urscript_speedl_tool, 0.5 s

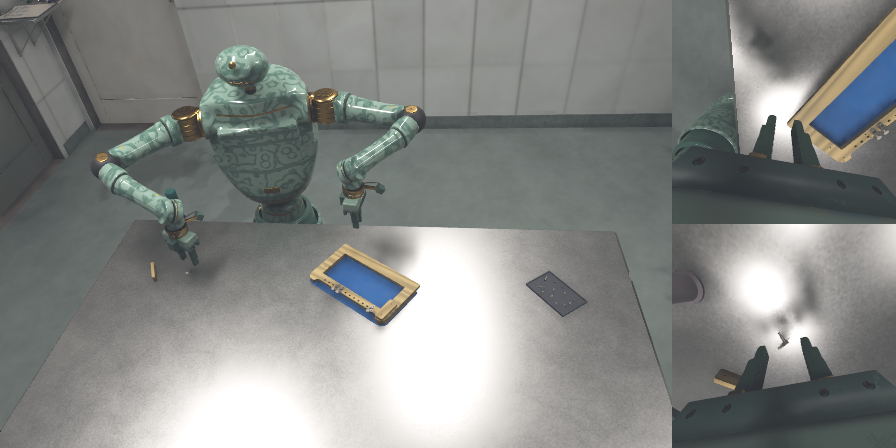R -623 1220 1253, -1 100 1, 85 1 -53, 46. L -55 1169 1315, 1 100 0, -29 0 -96, 22. Base. Camera 1282, -7 66 74, 99 11 0

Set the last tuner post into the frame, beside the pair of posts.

speedl(in_tool([0.015, -0.013, 0.003, -0.02, -0.01, -0.75]), a=5) # right
rq_move(149) # right
speedl(in_tool([0.000, 0.000, 0.000, 0.00, 0.00, 0.00]), a=5) # left
rq_move(203) # left
set_base([0.000, 0.000, 0.000])
